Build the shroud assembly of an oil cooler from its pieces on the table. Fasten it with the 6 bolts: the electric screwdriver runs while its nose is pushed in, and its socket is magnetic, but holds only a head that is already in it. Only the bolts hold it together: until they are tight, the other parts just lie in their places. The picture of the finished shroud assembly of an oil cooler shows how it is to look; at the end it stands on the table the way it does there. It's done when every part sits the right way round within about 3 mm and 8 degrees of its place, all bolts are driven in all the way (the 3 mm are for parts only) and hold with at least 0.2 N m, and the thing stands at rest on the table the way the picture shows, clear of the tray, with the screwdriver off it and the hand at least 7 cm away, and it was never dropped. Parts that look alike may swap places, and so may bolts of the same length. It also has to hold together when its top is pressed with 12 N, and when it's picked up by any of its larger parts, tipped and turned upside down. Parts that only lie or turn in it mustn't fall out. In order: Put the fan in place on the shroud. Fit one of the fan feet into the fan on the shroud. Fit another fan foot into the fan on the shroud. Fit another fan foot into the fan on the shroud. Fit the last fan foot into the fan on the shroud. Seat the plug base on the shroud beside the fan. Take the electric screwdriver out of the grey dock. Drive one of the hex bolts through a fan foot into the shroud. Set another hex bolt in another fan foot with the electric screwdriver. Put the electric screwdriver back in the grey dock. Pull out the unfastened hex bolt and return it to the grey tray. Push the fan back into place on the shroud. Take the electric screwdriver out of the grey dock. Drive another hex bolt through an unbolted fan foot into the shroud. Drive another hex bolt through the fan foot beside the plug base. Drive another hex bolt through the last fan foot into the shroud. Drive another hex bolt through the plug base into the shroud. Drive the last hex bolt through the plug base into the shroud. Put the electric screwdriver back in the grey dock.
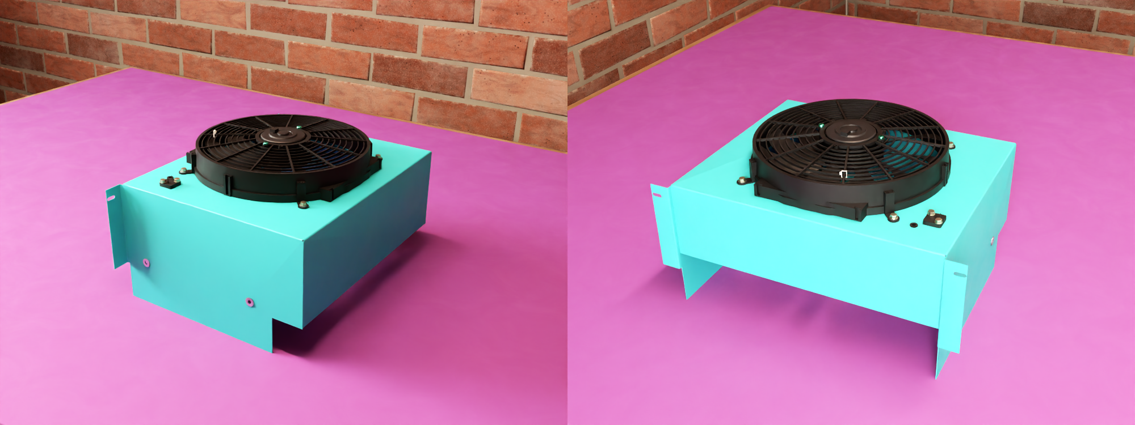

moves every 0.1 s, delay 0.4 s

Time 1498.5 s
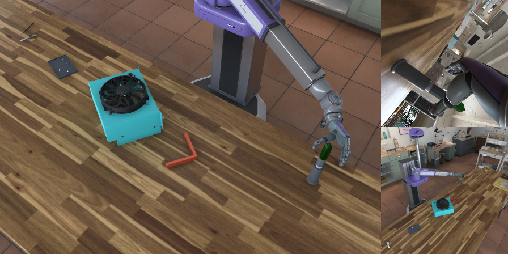C550 R623802465434514426575507434093t515490622i521603619m504605623r487605620l472601599e621783540

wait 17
R496499498
R489499491
R482499484500501500500
R477498480
R475498479
R476498479500500499500
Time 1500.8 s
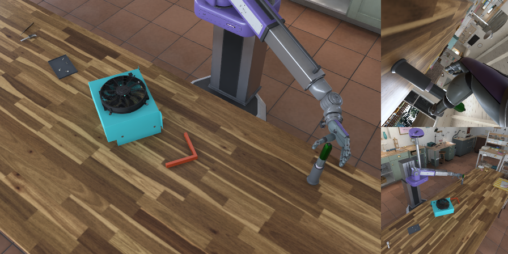C550 R622802464434514426575507434093t515490622i521603619m504605623r487605620l472601599e620783539

R480499482
R486499487
R490499492
R492498494
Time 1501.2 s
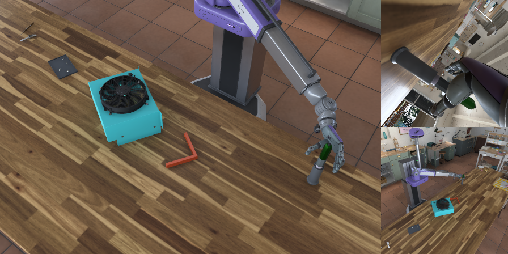C550 R612802456433514427574507434093t515490622i521603619m504605623r487605620l472601599e612782531

R494498495
hold
R499499500
hold
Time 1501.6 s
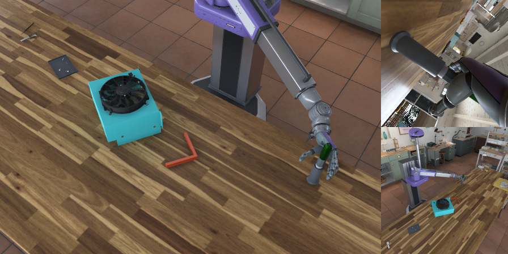C550 R607802451433515427574506434093t515490622i521603619m504605623r487605620l472601599e608782527

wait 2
Rt501501500i501496501m500499500r500502499
Rt506517502i501472503m500486501r500494501
Rt513542500i500443488m501454493r501465502l501485506
Rt516561487i498440464m501436472r502434483l504455503
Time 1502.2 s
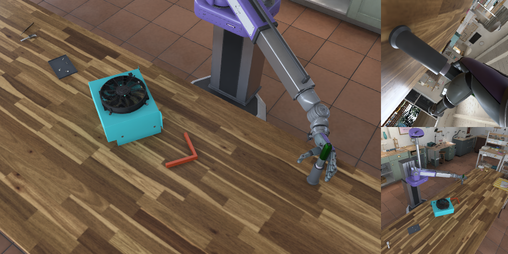C550 R606802449433515427574506434093t515490622i521603619m504605623r487605620l472601599e607782526

Rt512551483i497459454m501444457r503435459l508435481
Rt506534482m501469460r503458449l508447462
Rt504516489i499495482r501486468l504474467
R500499501t498512492i499495486m500497490r501497488l502493482
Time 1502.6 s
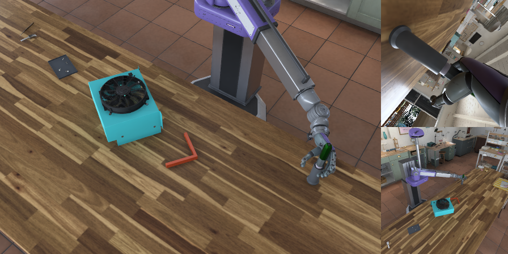C550 R606802450433515427574506434009t527530622i521547608m505560616r489568621l473582605e607782526

Rt497505496i500496487r500499497l502498491
Rt498506496i500496488m500499497r501499496l502499491
R501499501500500500500i500497488r501499495l503499492
R500499500500500501500t500505497i500497489m500500498r500499495l503500492
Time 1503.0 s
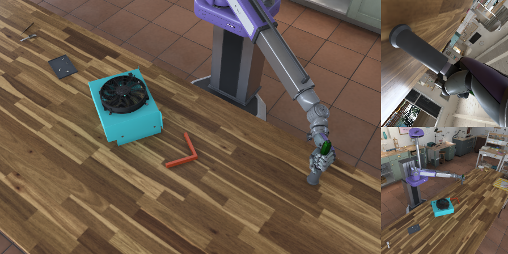C550 R605802449433515427574506433000t536559606i519534581m506529576r491527573l480530571e607782526

R499498499500500502500i500498490r500500496l503500491
R498499498500500503500i500498491m500501500r500500496l503500491
R498499498i500498491m500500501l503500491
R498499499500500501500r499500498l503500491
